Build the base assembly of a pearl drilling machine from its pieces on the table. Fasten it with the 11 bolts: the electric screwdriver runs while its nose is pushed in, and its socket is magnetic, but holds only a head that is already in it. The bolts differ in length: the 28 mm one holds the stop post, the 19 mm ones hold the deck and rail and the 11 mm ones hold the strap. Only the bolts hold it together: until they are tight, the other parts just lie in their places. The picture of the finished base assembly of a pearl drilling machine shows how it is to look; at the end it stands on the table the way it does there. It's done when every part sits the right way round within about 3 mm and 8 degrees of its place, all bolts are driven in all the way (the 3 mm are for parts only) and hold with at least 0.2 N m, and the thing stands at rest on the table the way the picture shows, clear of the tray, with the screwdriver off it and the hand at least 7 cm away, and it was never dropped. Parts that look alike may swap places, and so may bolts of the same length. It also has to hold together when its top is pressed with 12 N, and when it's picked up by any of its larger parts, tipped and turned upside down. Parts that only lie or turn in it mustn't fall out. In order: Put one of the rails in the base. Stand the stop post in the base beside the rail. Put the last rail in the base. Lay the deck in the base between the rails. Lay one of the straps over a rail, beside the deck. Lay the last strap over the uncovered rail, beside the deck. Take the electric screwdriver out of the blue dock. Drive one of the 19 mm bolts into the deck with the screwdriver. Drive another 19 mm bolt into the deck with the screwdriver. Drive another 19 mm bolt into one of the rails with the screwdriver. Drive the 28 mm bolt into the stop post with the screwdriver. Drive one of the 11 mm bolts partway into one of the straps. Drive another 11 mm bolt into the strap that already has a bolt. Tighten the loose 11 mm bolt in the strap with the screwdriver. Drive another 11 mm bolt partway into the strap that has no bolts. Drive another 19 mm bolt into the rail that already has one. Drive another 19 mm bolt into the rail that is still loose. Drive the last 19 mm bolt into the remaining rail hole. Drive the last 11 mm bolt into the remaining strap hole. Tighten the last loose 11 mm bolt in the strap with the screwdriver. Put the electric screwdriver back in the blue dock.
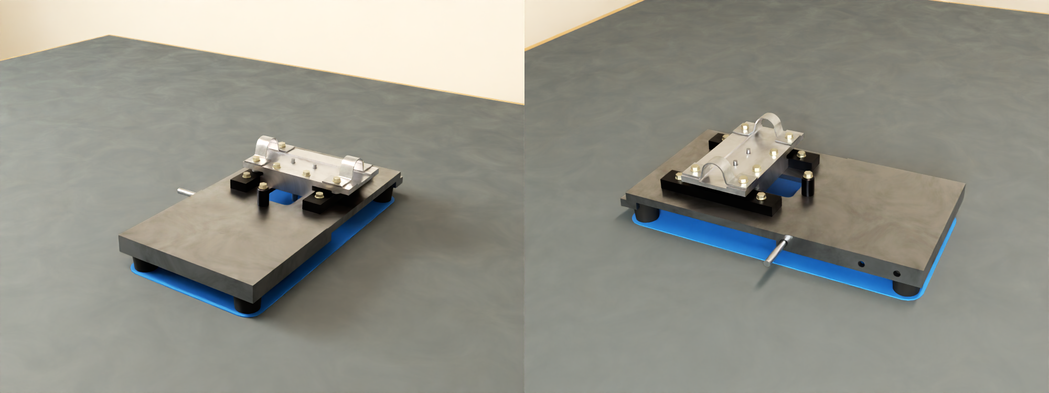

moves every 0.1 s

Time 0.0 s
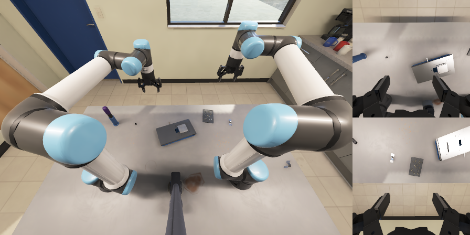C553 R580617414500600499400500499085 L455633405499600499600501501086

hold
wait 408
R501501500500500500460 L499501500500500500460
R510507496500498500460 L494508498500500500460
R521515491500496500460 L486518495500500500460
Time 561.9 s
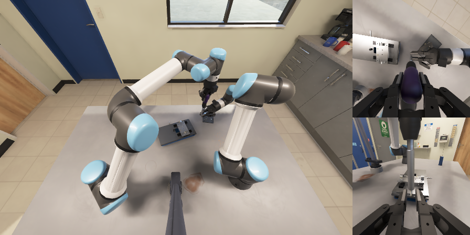C553 R550685396415514450449501586018 L547639395500600500587500550034

hold
hold
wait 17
R502500501505500499500
R506501504515499497500
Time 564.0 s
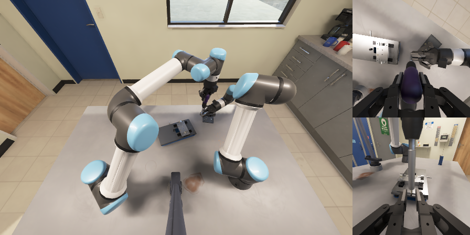C553 R550685396415518450449496586018 L547639395500600500587500550034

R511502507524497496500
R514503508530495494500
R515503509533493492500 L493499498500502500500
R515503510534490491500 L480500495500506500500
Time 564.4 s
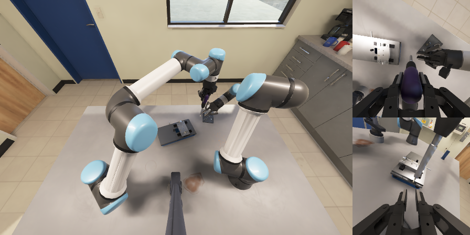C553 R556686400422546458440464571018 L545639394500600500588500547034

R514505511534488490492 L466501492500510500500
R512508511532487489500 L455503488500512500500
R510510511531485488500 L449503486500514499500
R509511511529483488500 L448502487500514500500
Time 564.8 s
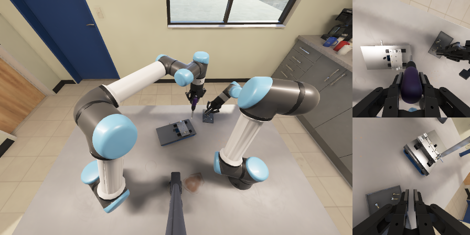C553 R562690405439574471422449535010 L525641389501600500596499529034

R508512511528481486500 L448501487500514500500
R508513512527480484500 L447502486501515500500
R508513512525479484500 L450505487501514501500
R508513512523478483500 L455511488500512501500
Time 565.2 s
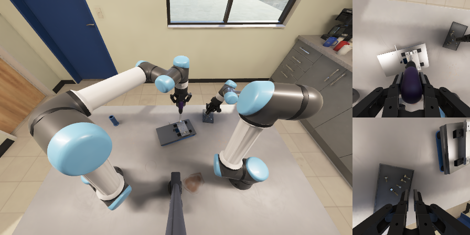C553 R565696410464593488408463489010 L502644383502600501600498508034

R508512512521477481500 L466517491499509501500
R508512512519477480500 L484520496500505501500
R507514509515479482500 L496518499
R505518506510486487500
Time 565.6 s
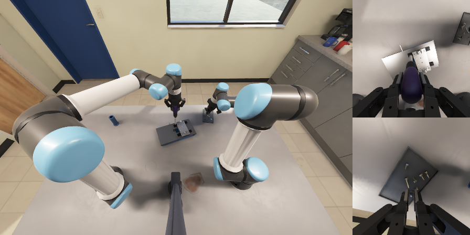C553 R569702415490599505412493454010 L496652382501600501600499501034

R502517503506492492500
R500510501 L500499500
hold
L500499500
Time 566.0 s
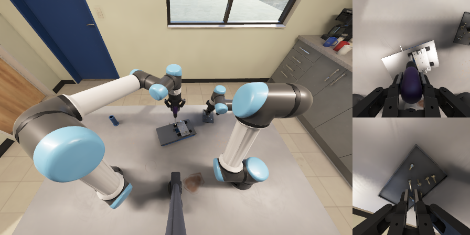C553 R569705415494600508414499450010 L496652382501600501600499501034

R500500500
hold
hold
hold
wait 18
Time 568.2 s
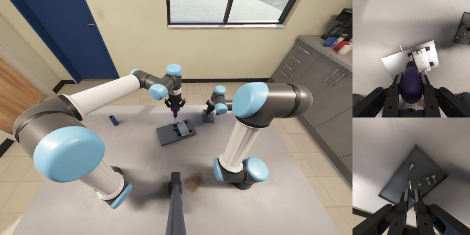C553 R569705415494600508414499450010 L496652382501600501600499501034

hold
hold
hold
hold
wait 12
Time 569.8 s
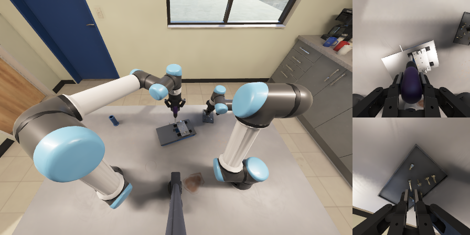C553 R569705415494600508414499450010 L496652382501600501600499501034

hold
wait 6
R500502500
R501505500 L500500500
R501507499 L500501500
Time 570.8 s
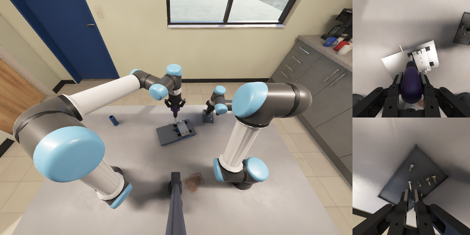C553 R569706415494600508414499450010 L496652382501600501600499501034

R500505500 L500501500
R500503500 L500501500
R500503500 L500501500
R500503500 L500501500
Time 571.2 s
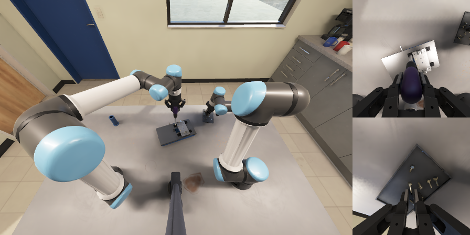C553 R569708415494600508414499450010 L496653382501600501600499501034

R500502500
R500502500 L500500500
L500501500
L500501500
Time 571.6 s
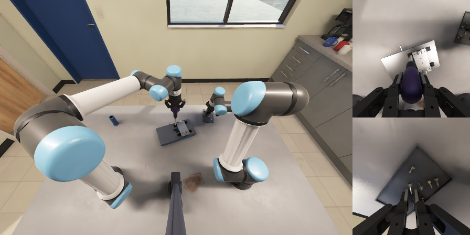C553 R569709415494600508414499450010 L496653382501600501600499501034

L500500500
L500500500
L500501500
L500501500
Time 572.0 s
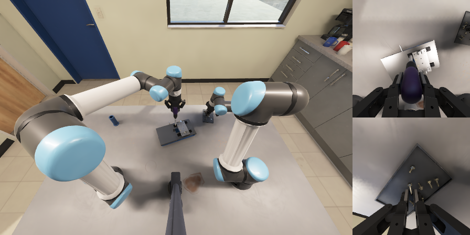C553 R569709415494600508414499450010 L496654382501600501600499501034

L500501500
L500501500
hold
hold
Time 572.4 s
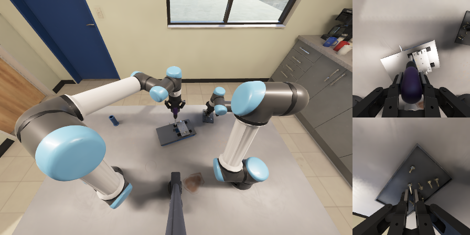C553 R569709415494600508414499450010 L496655382501600501600499501034

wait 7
L500501500
R500500500 L500504499
L500506499
L500506500
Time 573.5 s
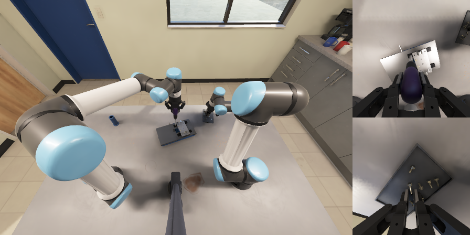C553 R569709415494600508414499450010 L496656382501600501600499501034

L500505500499500500500
R500500500500499500490 L500504500
L500506500
L500506499
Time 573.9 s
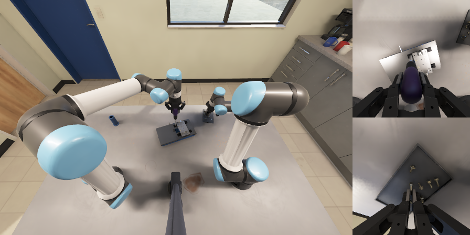C553 R569709416494600508414499449003 L496658382501600501600499501034

hold
hold
L500505500
hold
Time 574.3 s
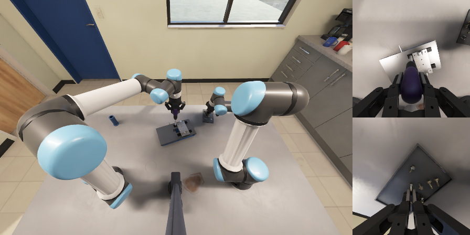C553 R569709416494600508414499449003 L496658382501600501600499501034

hold
L499505500
hold
hold
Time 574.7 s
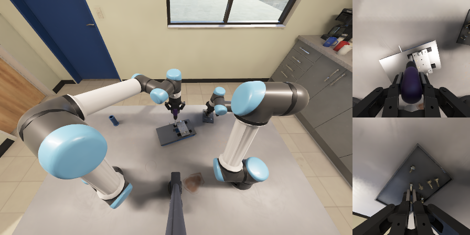C553 R569709416494600508414499449003 L496658382502600500600498501034

hold
hold
hold
hold
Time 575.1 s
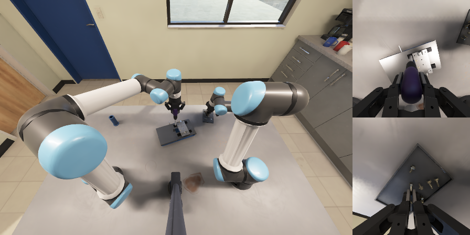C553 R569709416494600508414499449003 L496658382502600501600498501034

hold
L500505499
hold
hold
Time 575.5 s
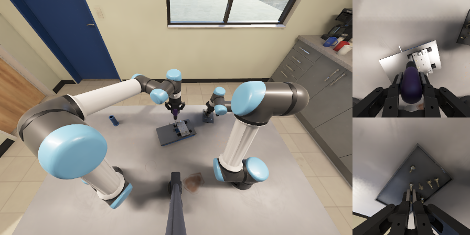C553 R569709416494600508414499449003 L496658382501600501600499501034

hold
hold
L500505500
hold
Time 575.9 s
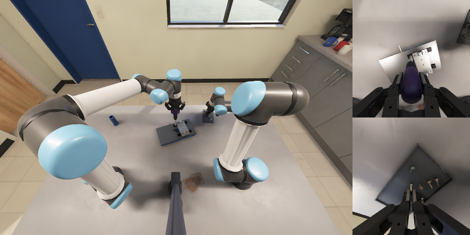C553 R569709416494600508414499449003 L496659382501600501600499501034

hold
hold
L500505499
hold
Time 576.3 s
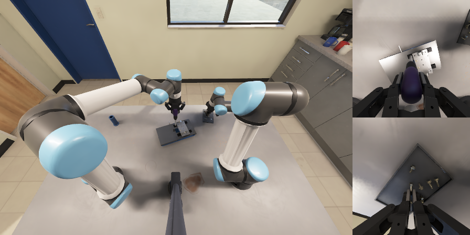C553 R569709416494600508414499449003 L496659382501600501600499501034

hold
hold
hold
hold
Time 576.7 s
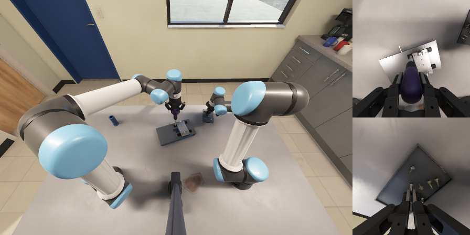C553 R569709416494600508414499449003 L496659382501600501600499501034

L500505500
hold
hold
hold
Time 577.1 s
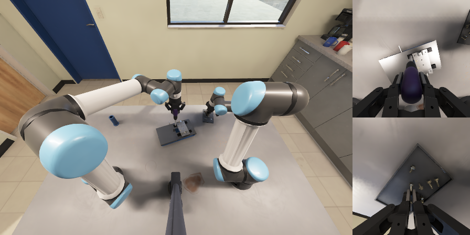C553 R569709416494600508414499449003 L496659382501600501600499501034

L500505499
hold
hold
hold
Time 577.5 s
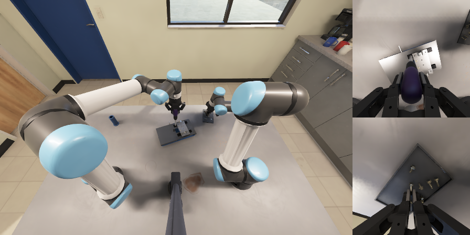C553 R569709416494600508414499449003 L496659382501600501600499501034

hold
L499505500
hold
hold
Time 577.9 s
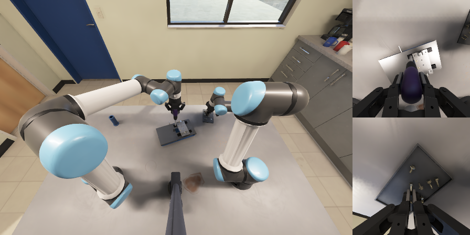C553 R569709416494600508414499449003 L496659382502600500600498501034

L500505499
hold
hold
hold
